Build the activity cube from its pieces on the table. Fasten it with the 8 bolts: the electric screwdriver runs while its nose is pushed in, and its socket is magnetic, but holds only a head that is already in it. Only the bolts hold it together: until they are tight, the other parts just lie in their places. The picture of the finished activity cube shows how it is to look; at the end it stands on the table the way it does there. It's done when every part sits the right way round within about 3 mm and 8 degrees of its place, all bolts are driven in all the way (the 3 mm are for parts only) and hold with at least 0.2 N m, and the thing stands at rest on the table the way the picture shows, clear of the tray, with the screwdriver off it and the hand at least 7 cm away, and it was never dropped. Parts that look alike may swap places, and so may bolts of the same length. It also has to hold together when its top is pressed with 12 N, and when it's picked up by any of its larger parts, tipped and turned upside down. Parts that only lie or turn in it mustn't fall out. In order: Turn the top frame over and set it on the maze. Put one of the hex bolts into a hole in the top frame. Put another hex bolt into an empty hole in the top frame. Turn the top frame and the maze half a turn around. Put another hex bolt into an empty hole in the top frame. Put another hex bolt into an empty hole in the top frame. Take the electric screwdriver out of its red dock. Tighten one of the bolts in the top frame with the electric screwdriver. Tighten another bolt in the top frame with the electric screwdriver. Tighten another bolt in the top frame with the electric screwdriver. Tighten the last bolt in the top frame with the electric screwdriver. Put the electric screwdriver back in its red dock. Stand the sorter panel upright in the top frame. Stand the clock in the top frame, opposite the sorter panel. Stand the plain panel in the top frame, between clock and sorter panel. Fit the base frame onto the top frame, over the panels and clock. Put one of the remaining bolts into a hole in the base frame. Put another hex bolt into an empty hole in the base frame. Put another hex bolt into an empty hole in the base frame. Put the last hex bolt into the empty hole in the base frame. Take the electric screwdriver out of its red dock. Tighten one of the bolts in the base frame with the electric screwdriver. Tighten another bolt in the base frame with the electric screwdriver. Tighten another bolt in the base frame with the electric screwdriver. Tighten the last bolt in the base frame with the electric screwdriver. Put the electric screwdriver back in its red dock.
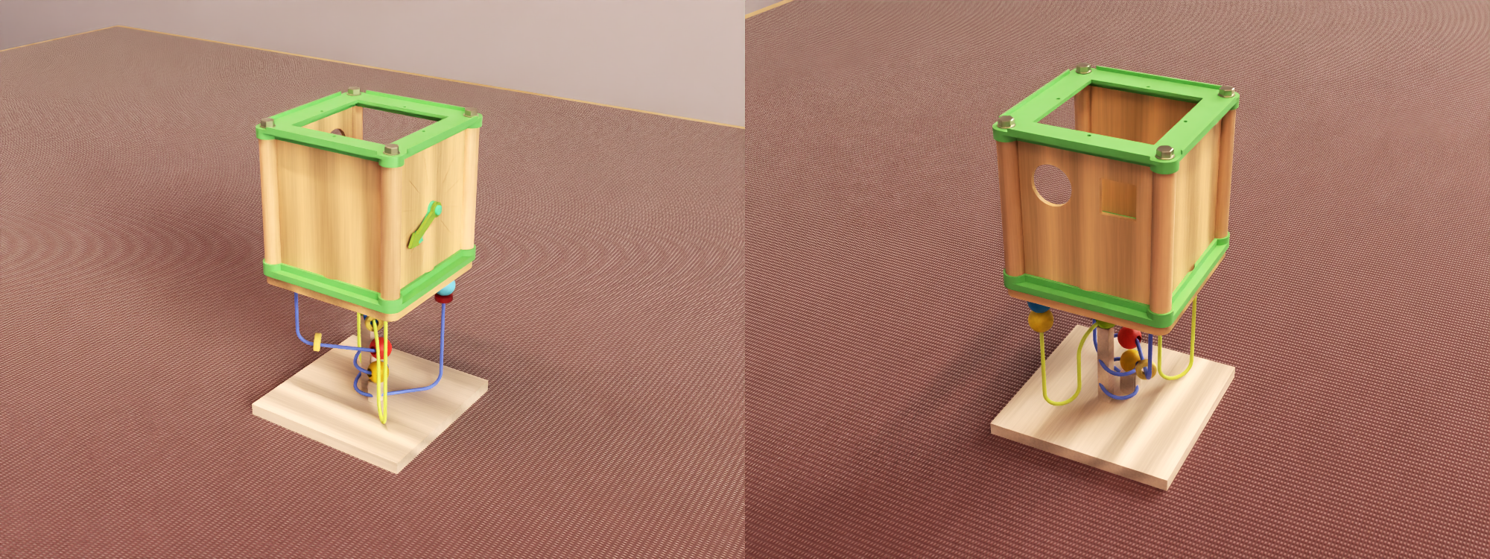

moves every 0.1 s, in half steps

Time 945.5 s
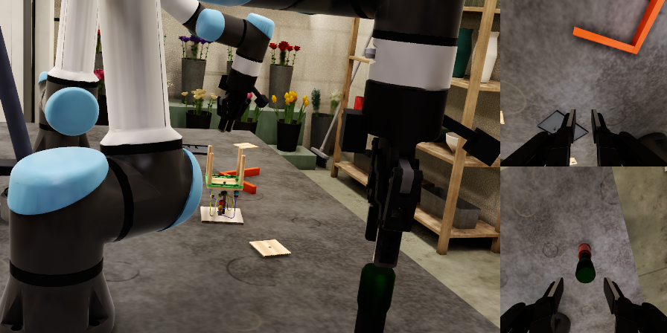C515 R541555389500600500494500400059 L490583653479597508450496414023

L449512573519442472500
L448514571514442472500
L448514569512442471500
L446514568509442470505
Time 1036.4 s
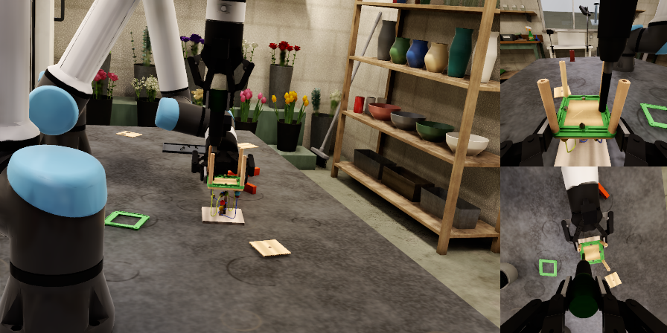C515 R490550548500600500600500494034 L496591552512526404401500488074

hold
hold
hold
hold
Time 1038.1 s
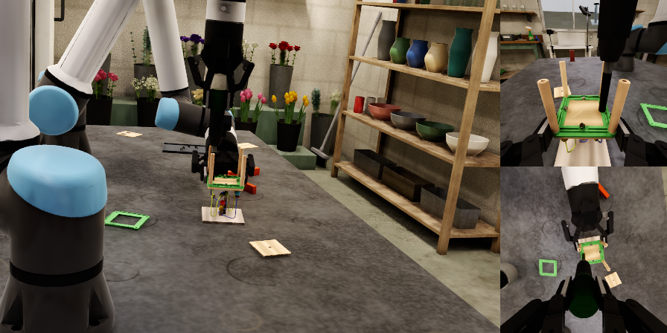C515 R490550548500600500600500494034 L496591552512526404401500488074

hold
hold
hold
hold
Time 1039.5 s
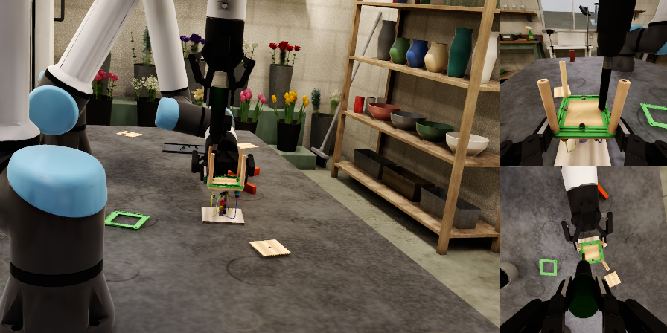C515 R490548548500600500600500494034 L496591552512526404401500488074

R535486506500492500500
R546496509500492500500
R548502506498490501500
R543504504500492500500
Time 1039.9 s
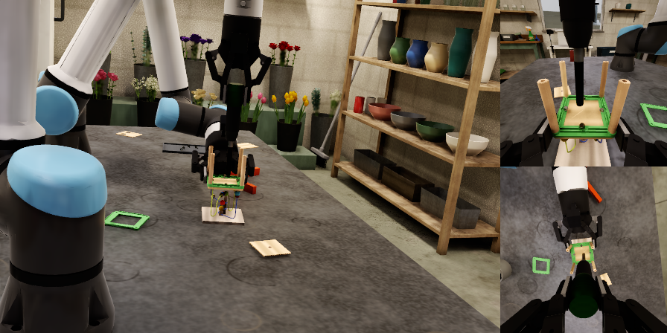C515 R499547549500600500600500501034 L496591552512526404401500488074

R529508503500494500500
R514508501
R505506502
R503504501
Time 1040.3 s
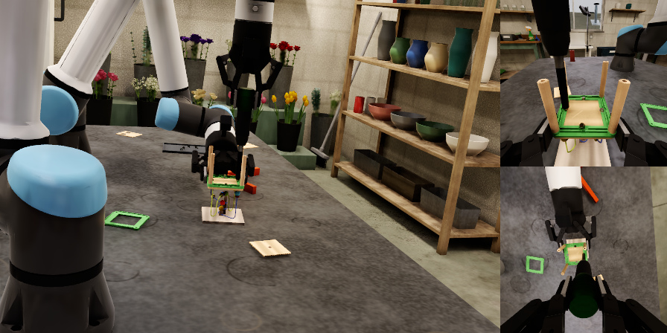C515 R503548549500600500600500503034 L496591552512526404401500488074

R500504500
R500504500
R500504500
R499506498
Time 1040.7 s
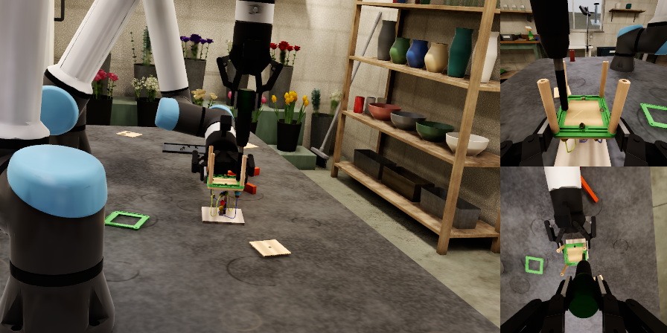C515 R503549549500600500600500503034 L496591552512526404401500488074

hold
hold
hold
hold
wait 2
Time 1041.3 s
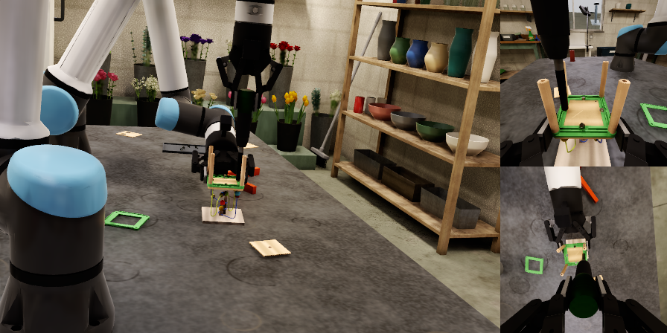C515 R503549549500600500600500503034 L496591552512526404401500488074

hold
hold
R500506500
R500508500500502500500
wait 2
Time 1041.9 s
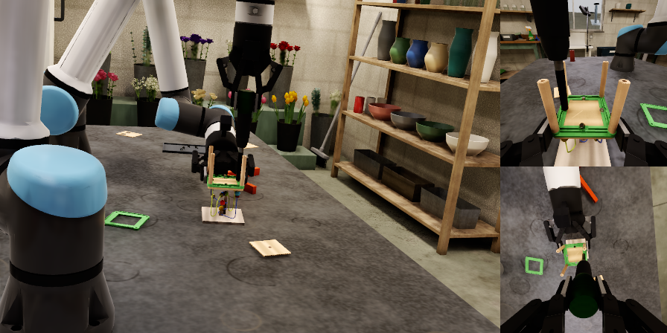C515 R503550549500600500600500503034 L496591552512526404401500488074

R497508499500502500500
hold
R500506500500502500500
R500508500
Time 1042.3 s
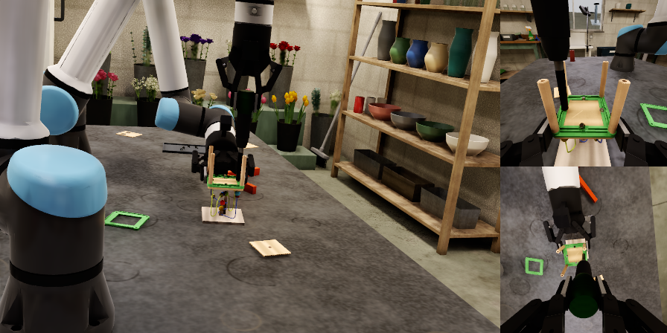C515 R503550549500600500600500501034 L496591552512526404401500488074

R500508500500502500500
hold
R499508498500502500500
hold
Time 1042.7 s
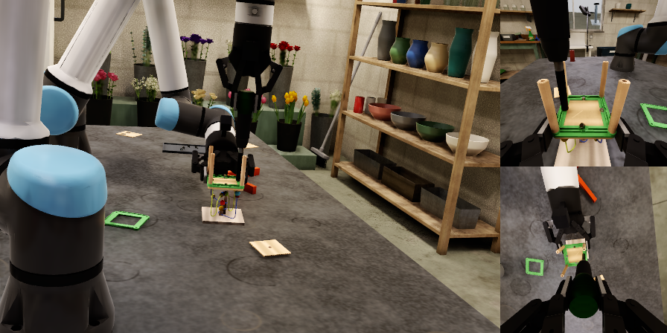C515 R503550549500600500600500500034 L496591552512526404401500488074

R499506498500502500500
R500508500500504500500
hold
hold
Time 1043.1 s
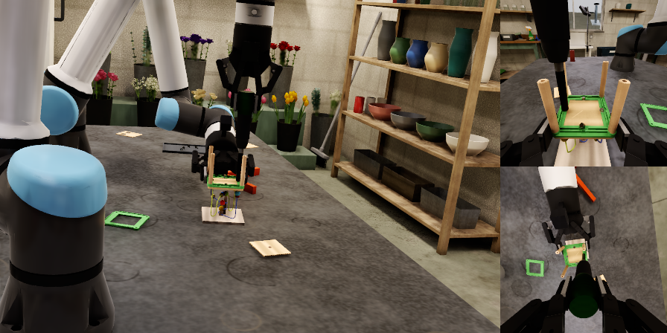C515 R504550549500600500600500498034 L496591552512526404401500488074

R497506499500502500500
R497508499
R499508498500502500500
R499508498500502500500
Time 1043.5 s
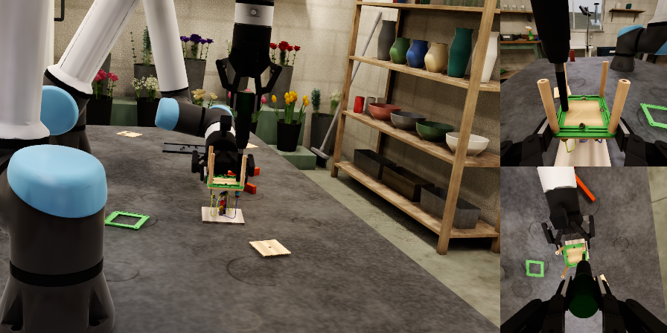C515 R503550549500600500600500497034 L496591552512526404401500488074

R499508498500502500500
R500508500500502500500
hold
R500508500500502500500
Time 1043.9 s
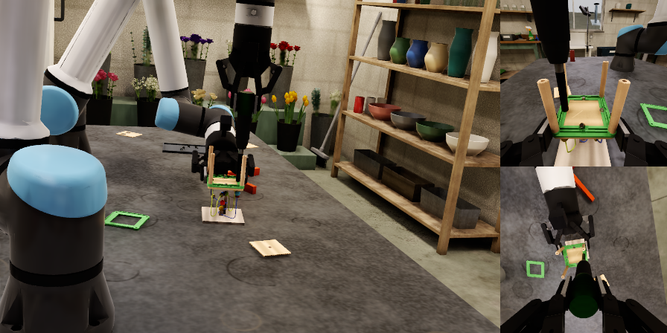C515 R503550549500600500600500496034 L496591552512526404401500488074

hold
R497506499500502500500
hold
R499508498500502500500
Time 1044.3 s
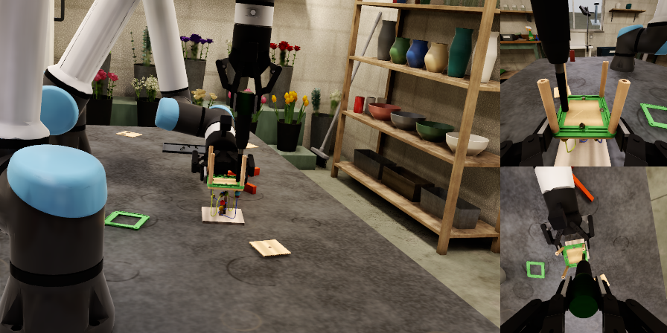C515 R503550549500600500600500495034 L496591552512526404401500488074

R500508500500504500500
R500498500500500500500
hold
hold
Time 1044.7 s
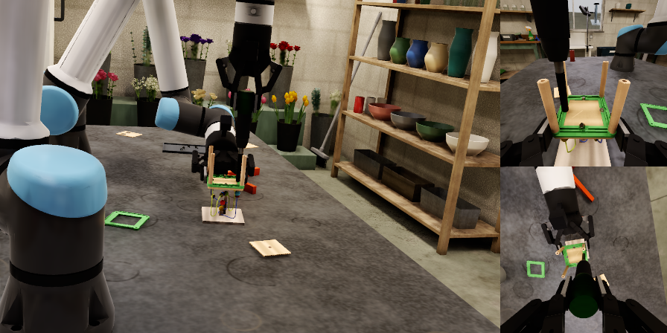C515 R503550549500600500600500495034 L496591552512525404401500488074

hold
hold
hold
hold
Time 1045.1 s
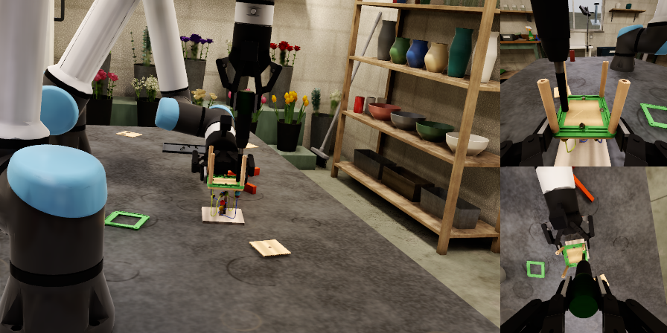C515 R503550549500600500600500495034 L496591552512526404401500488074

hold
hold
hold
hold
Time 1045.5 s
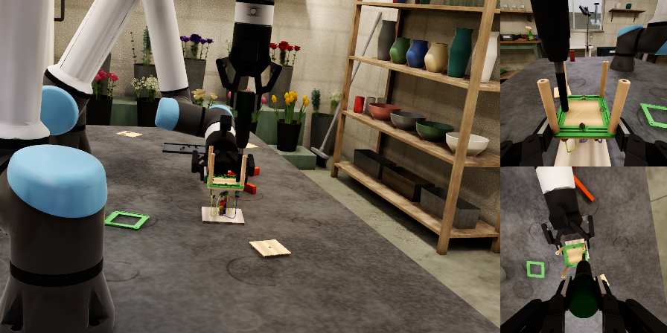C515 R503550549500600500600500495034 L496591552512526404401500488074

hold
hold
hold
hold
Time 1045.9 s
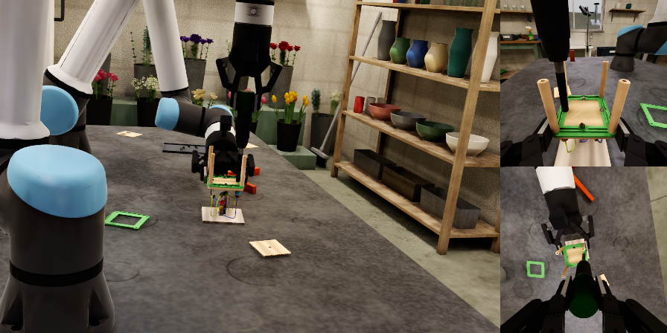C515 R503550549500600500600500495034 L496591552512526404401500488074

hold
hold
hold
hold
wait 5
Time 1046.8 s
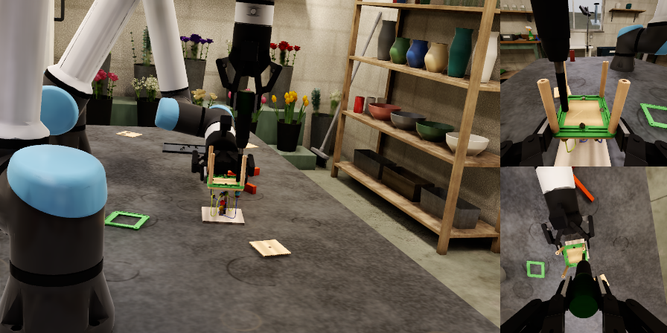C515 R503550549500600500600500495034 L496591552512526404401500488074

hold
hold
hold
hold
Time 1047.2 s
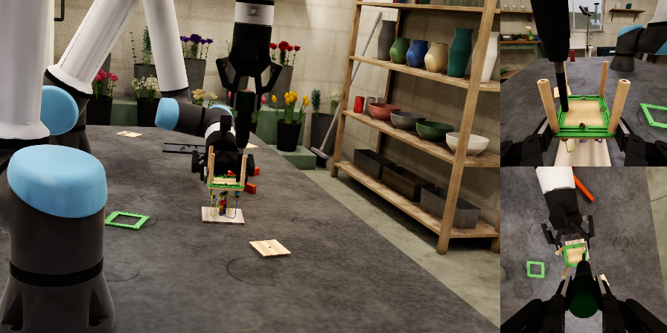C515 R503550549500600500600500495034 L496591552512526404401500488074

hold
hold
hold
hold
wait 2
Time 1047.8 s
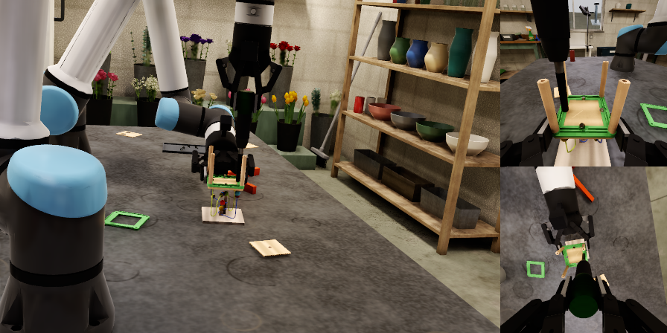C515 R503550549500600500600500495034 L496591552512526404401500488074

hold
hold
hold
hold
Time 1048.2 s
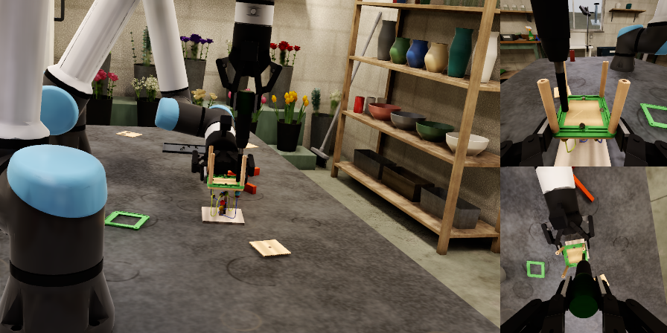C515 R503550549500600500600500495034 L496591552512526404401500488074

hold
hold
hold
hold
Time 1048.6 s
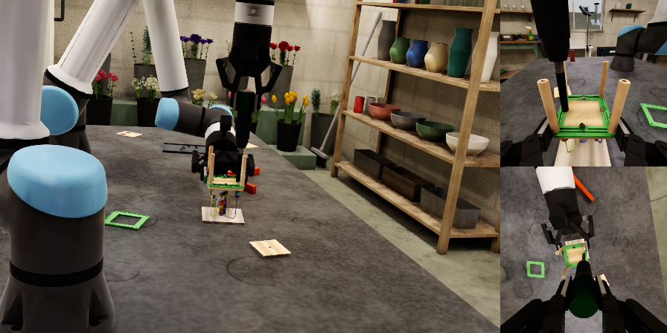C515 R503550549500600500600500495034 L496591552512526404401500488074

hold
hold
hold
hold
hold
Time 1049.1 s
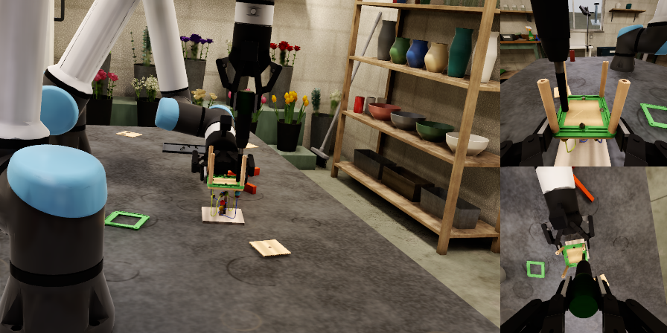C515 R503550549500600500600500495034 L496591552512526404401500488074

hold
hold
hold
hold
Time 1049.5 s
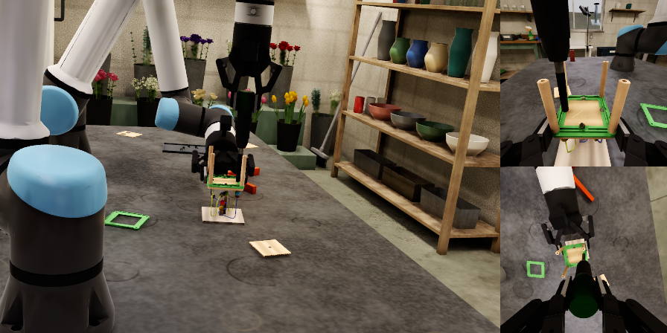C515 R503550549500600500600500495034 L496591552512526404401500488074

hold
hold
hold
hold
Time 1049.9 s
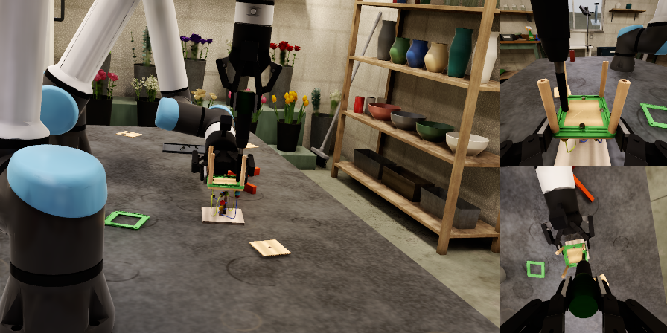C515 R503550549500600500600500495034 L496591552512526404401500488074

hold
hold
hold
hold
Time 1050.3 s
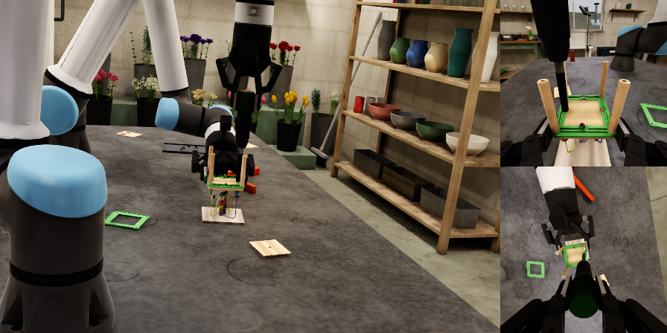C515 R503550549500600500600500495034 L496591552512526404401500488074

hold
hold
hold
hold
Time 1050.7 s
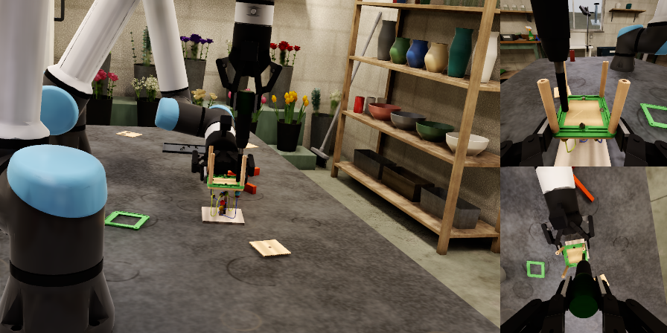C515 R503550549500600500600500495034 L496591552512526404401500488074

hold
hold
hold
hold
hold
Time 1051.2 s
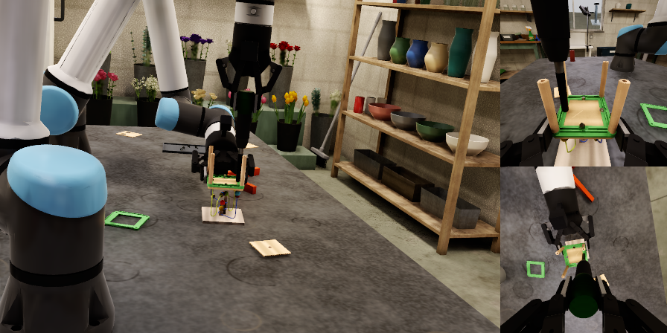C515 R503550549500600500600500495034 L496591552512526404401500488074

hold
hold
hold
hold
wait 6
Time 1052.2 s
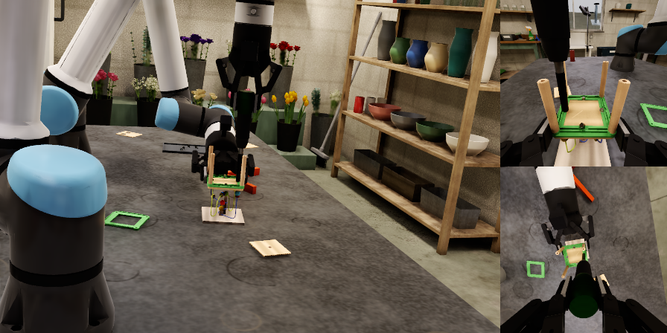C515 R503550549500600500600500495034 L496591552512526404401500488074

hold
hold
hold
hold
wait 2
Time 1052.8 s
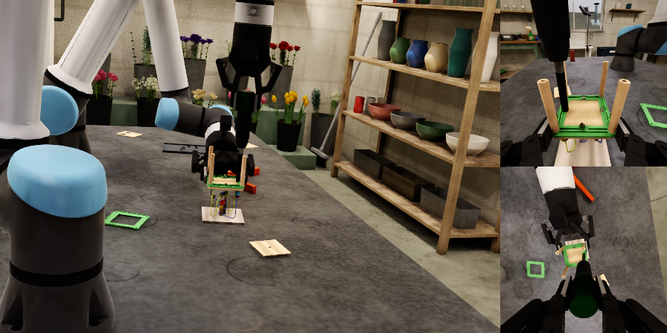C515 R503550549500600500600500495034 L496591552512526404401500488074

hold
hold
hold
hold
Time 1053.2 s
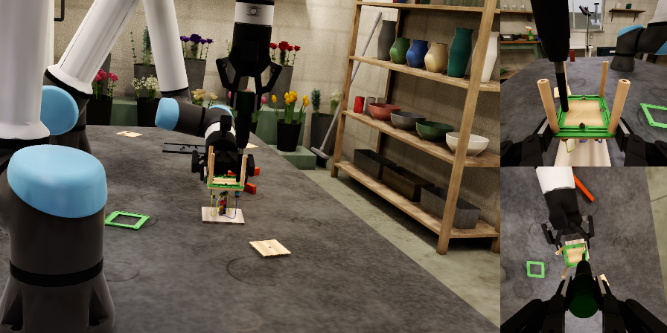C515 R503550549500600500600500495034 L496591552512526404401500488074

hold
hold
hold
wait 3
R500502500
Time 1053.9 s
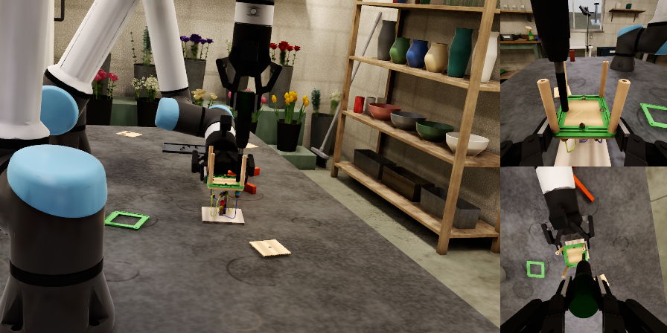C515 R503550549500600500600500495034 L496591552512526404401500488074

R500498500
R498492501
R496482505
R490476510500498500500
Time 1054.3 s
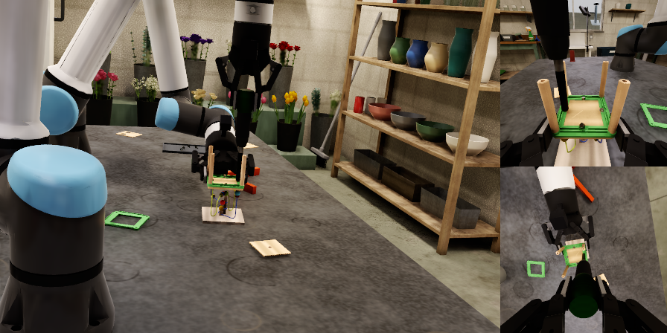C515 R503549550500600500600500495034 L496591552512525404401501488074

R481482519500494500500
R472494529500490500500
R474502528498490501500
R479504520500492500500
